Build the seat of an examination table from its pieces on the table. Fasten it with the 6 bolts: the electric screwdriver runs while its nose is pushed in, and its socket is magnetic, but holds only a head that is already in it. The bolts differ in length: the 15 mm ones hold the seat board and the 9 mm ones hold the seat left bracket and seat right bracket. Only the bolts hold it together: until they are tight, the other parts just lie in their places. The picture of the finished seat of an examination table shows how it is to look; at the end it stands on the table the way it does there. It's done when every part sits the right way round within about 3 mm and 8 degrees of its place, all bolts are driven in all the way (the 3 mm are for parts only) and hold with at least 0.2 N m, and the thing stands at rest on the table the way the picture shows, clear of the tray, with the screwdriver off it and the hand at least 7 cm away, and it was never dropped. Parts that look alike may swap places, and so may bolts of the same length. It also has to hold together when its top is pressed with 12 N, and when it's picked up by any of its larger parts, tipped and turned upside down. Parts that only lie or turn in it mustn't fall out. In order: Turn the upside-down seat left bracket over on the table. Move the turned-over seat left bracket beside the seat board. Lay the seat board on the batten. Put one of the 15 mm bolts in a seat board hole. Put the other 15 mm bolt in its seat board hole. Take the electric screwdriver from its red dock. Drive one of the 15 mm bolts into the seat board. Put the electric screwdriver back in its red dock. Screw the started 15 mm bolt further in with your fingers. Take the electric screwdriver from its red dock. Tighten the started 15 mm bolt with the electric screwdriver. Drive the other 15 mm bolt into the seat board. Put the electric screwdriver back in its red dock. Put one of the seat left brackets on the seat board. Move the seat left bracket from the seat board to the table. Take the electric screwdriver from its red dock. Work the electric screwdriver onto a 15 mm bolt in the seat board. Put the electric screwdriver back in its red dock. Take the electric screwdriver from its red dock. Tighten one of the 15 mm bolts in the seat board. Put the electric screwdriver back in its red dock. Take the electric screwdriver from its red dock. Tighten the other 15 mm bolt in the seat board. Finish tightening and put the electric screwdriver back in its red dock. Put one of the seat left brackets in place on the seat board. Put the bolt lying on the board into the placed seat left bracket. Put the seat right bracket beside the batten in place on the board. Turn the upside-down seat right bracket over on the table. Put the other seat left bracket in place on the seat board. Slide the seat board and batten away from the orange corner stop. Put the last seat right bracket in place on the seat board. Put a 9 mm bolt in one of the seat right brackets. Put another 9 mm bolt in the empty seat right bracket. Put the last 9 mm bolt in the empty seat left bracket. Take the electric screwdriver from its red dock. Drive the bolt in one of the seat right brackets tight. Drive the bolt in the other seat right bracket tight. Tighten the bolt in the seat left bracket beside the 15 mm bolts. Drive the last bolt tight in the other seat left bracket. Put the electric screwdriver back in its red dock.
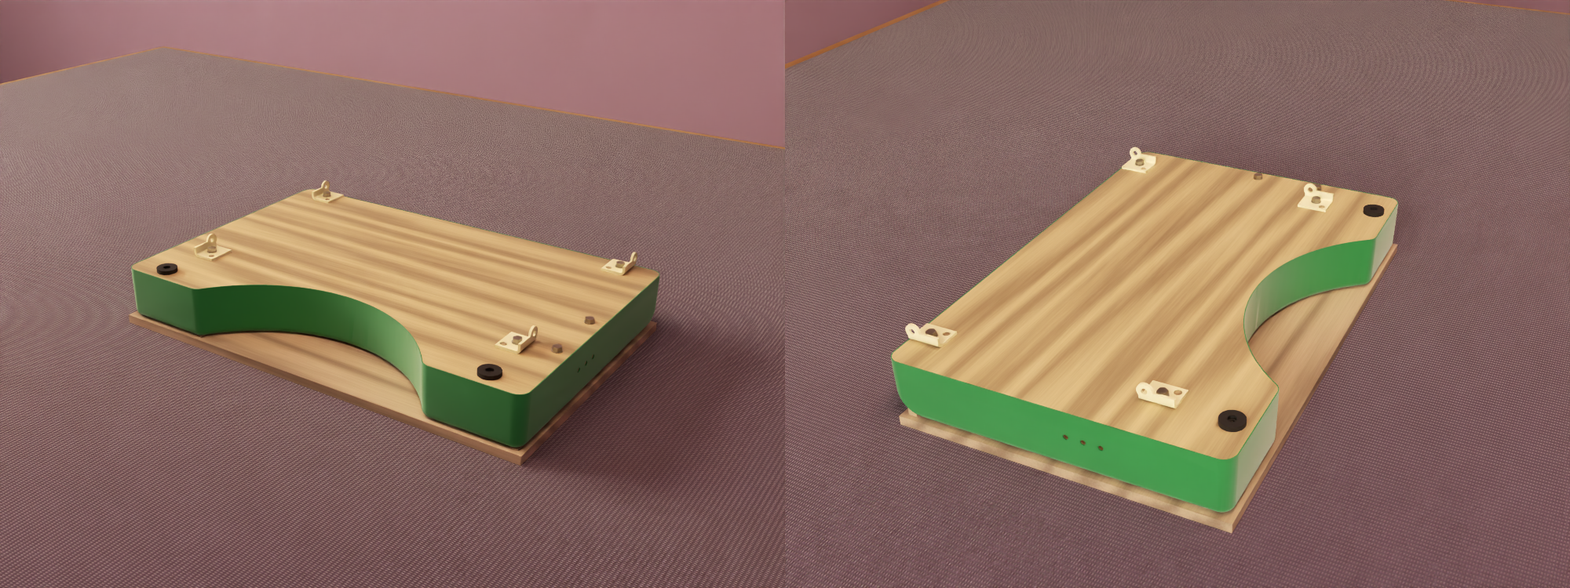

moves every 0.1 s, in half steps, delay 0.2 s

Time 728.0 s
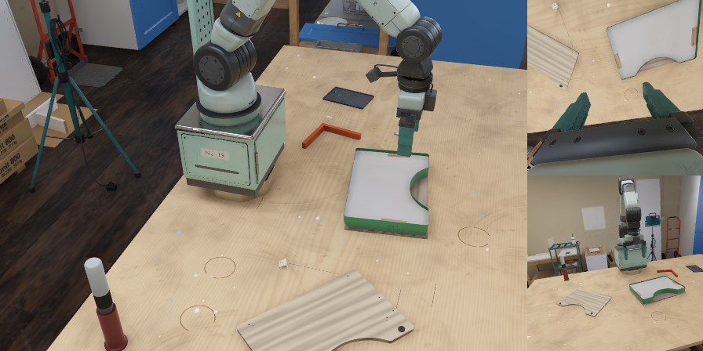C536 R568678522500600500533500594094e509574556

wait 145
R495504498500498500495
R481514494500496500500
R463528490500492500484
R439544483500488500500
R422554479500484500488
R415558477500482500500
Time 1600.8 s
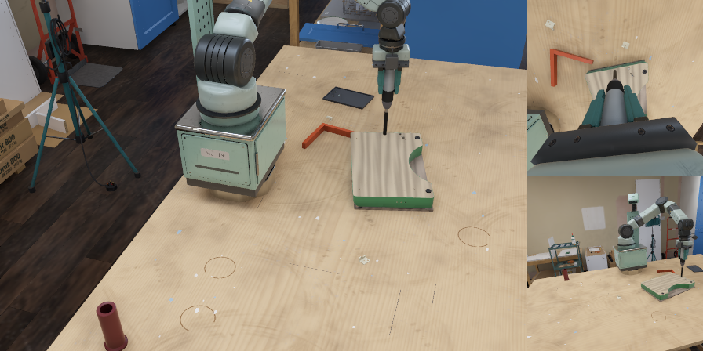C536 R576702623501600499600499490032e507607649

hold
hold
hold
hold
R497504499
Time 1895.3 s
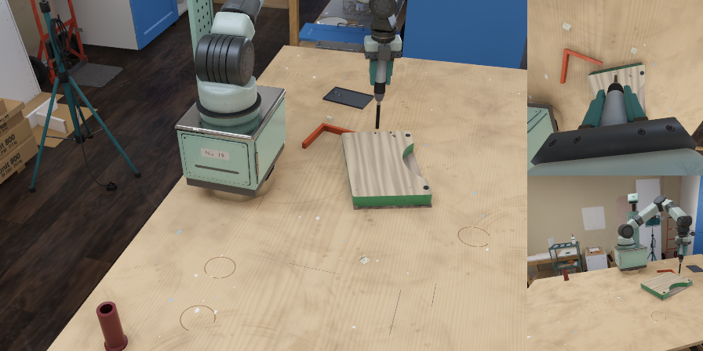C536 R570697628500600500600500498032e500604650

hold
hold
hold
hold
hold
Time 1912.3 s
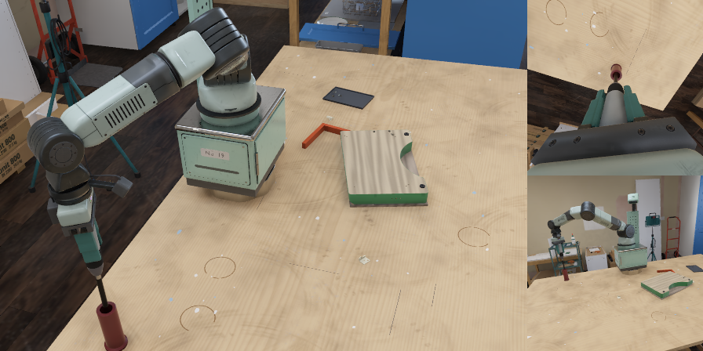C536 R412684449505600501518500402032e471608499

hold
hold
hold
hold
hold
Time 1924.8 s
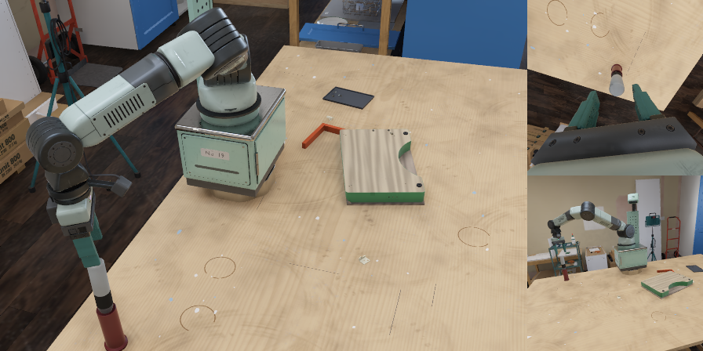C536 R412684449505600501518500402060e470608499

hold
hold
hold
hold
hold
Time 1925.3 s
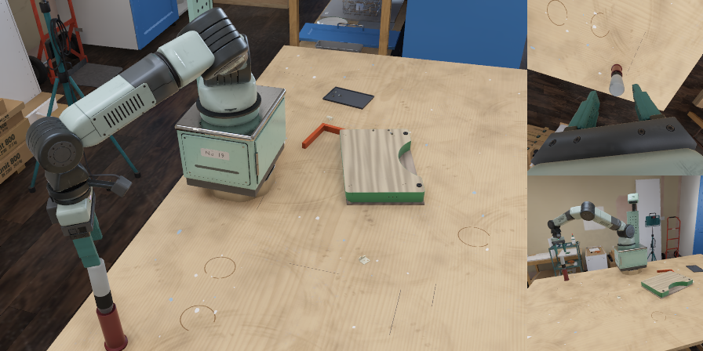C536 R412684449505600501518500402060e470608499

hold
hold
hold
hold
hold
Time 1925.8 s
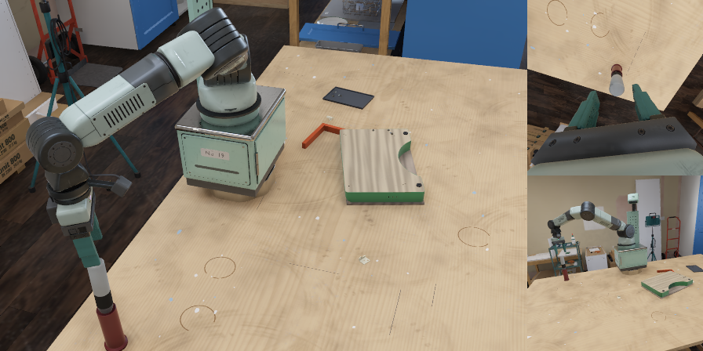C536 R412684449505600501518500402060e470608499

hold
hold
hold
hold
hold
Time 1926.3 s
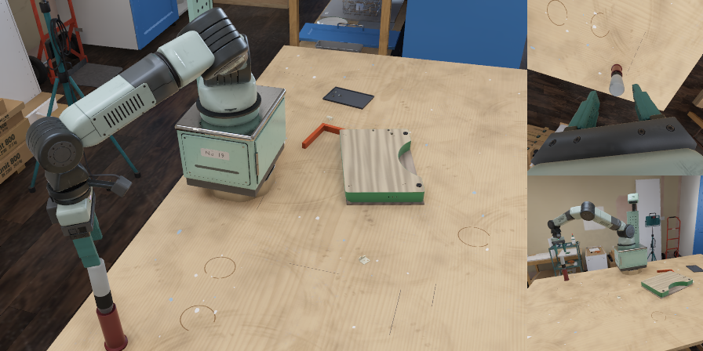C536 R412684449505600501518500402060e470608499

hold
hold
hold
hold
hold
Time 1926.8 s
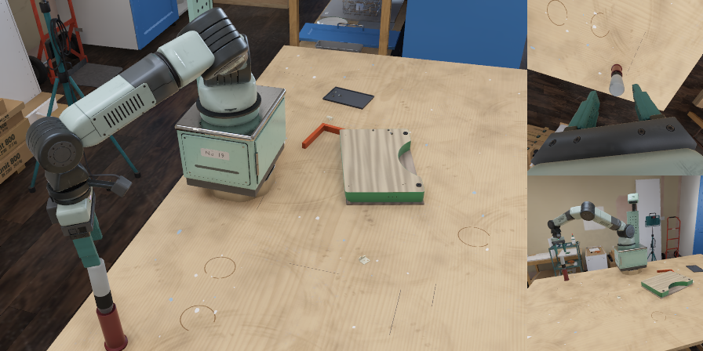C536 R412684449505600501518500402060e470608499

hold
hold
hold
hold
hold
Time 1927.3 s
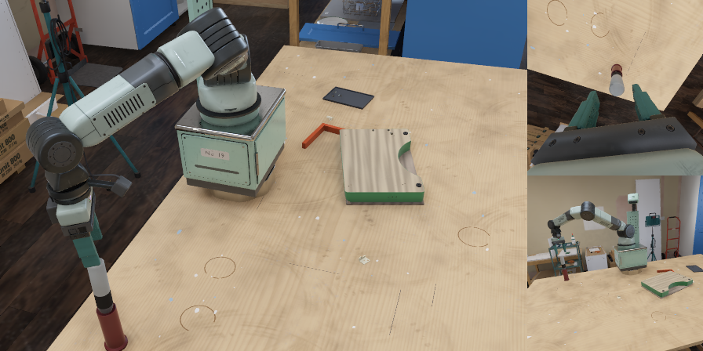C536 R412684449505600501518500402060e470608499

hold
hold
hold
hold
hold
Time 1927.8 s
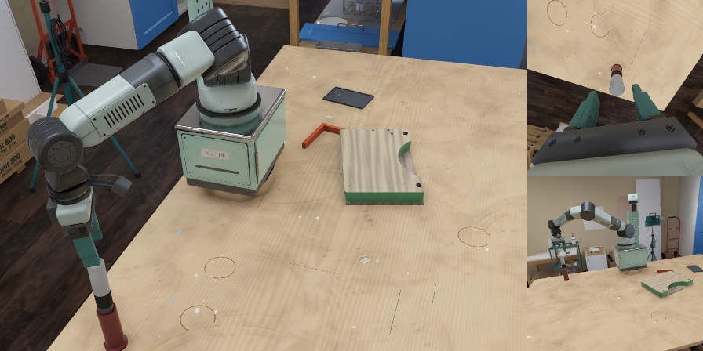C536 R412684449505600501518500402060e470608499

hold
hold
hold
hold
hold
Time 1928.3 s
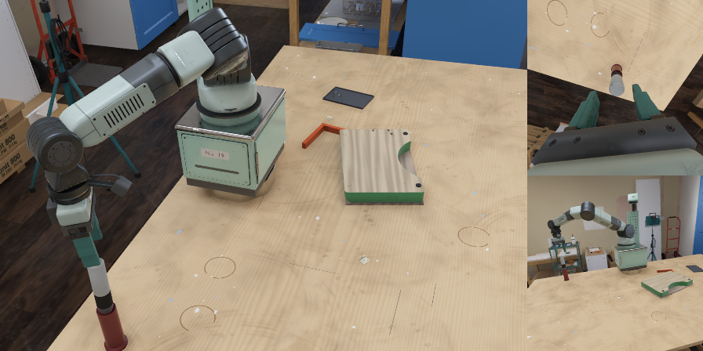C536 R412684449505600501518500402060e470608499

hold
hold
hold
hold
hold
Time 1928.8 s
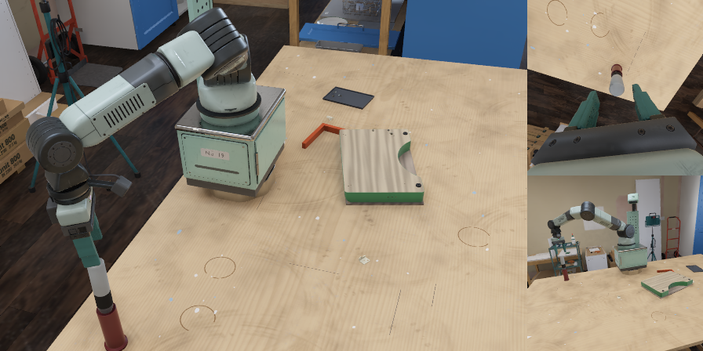C536 R412684449505600501518500402060e470608499

hold
hold
hold
hold
hold
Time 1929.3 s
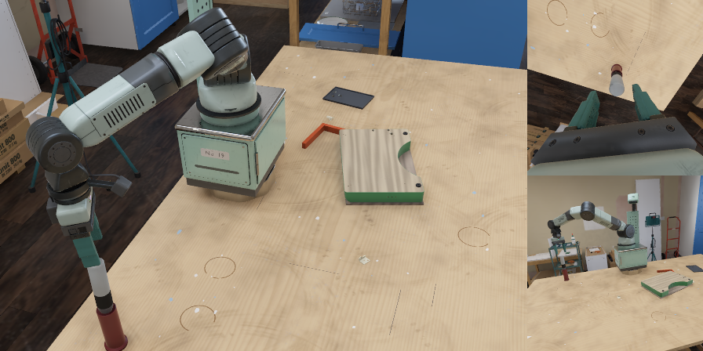C536 R412684449505600501518500402060e470608499

hold
hold
hold
hold
hold
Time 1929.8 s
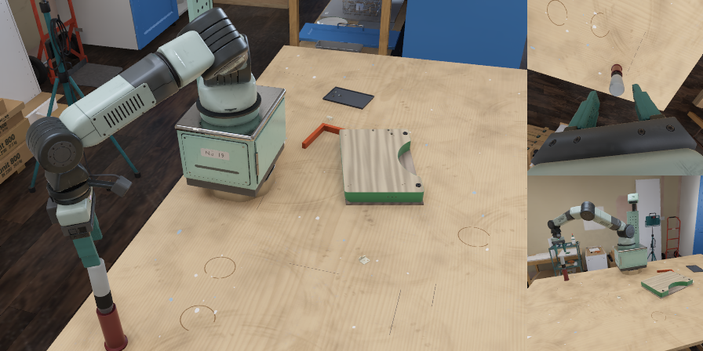C536 R412684449505600501518500402060e470608499

hold
hold
hold
hold
hold
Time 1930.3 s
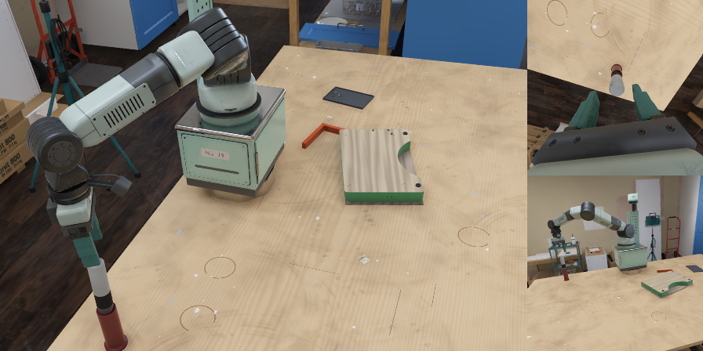C536 R412684449505600501518500402060e470608499

hold
hold
hold
hold
hold
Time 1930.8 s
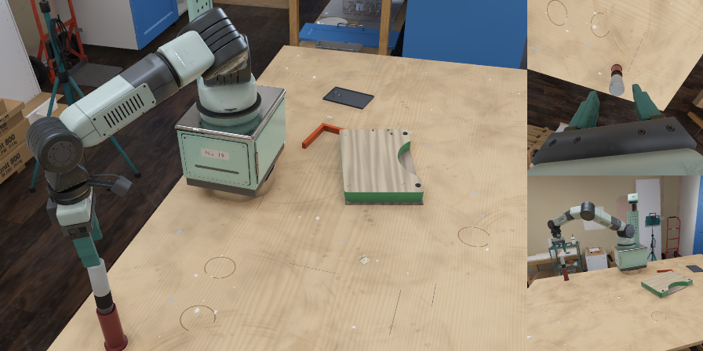C536 R412684449505600501518500402060e470608499

hold
hold
hold
hold
hold
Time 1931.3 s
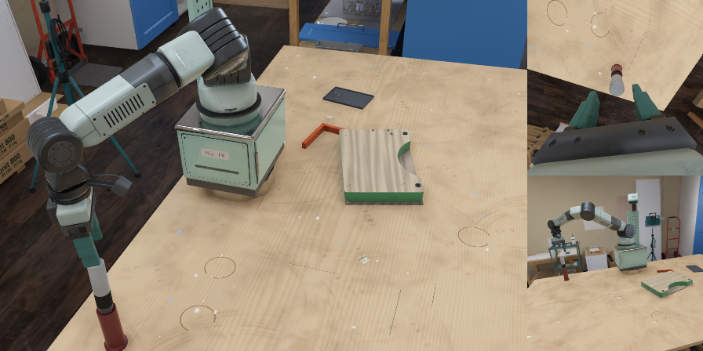C536 R412684449505600501518500402060e470608499

hold
hold
hold
hold
hold
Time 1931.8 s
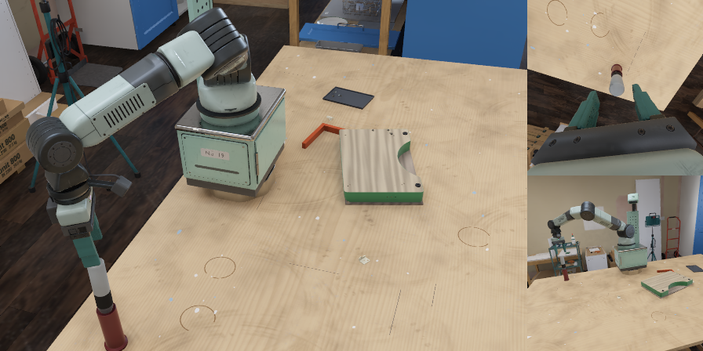C536 R412684449505600501518500402060e470608499

hold
hold
hold
hold
hold
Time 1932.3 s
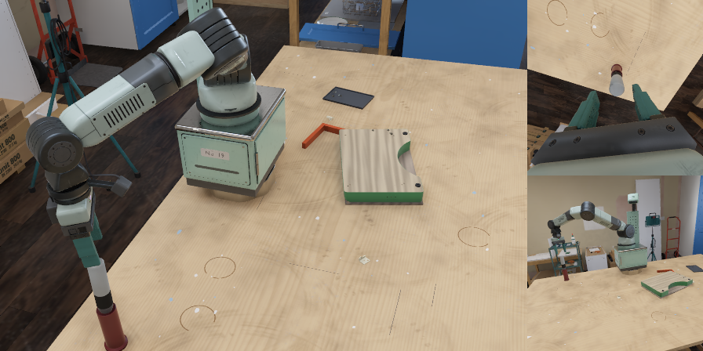C536 R412684449505600501518500402060e470608499

hold
hold
hold
hold
hold
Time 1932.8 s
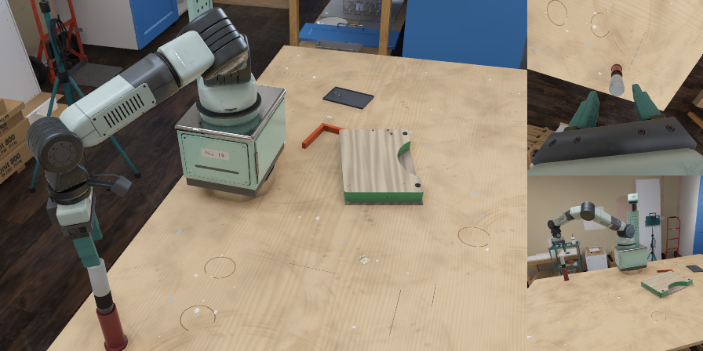C536 R412684449505600501518500402060e470608499

hold
hold
hold
hold
hold
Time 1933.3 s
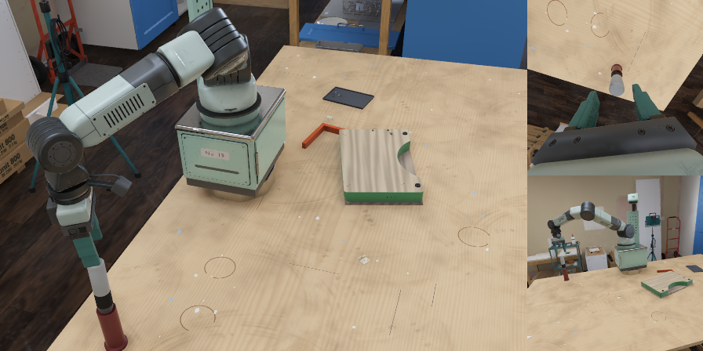C536 R412684449505600501518500402060e470608499

hold
hold
hold
hold
hold
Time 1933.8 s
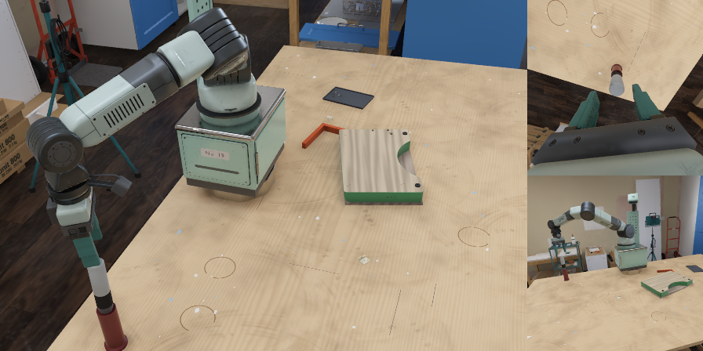C536 R412684449505600501518500402060e470608499

hold
hold
hold
hold
hold
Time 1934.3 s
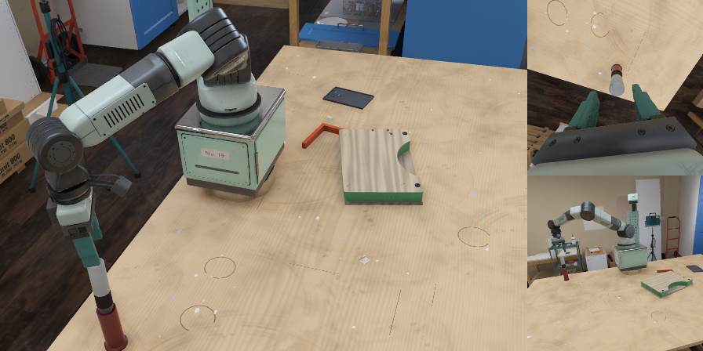C536 R412684449505600501518500402060e470608499

hold
hold
hold
hold
hold
